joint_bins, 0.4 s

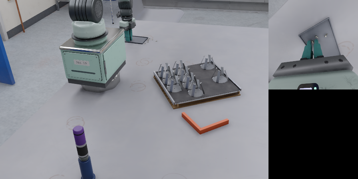R joints -94 64 2 87 -4 28 120, -47 501 15, 0 0 -100, 36 93 0, 11. Camera 714 -1230 812, -34 78 -52, 93 36 -7

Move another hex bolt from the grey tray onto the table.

128 128 128 128 128 128 128 0
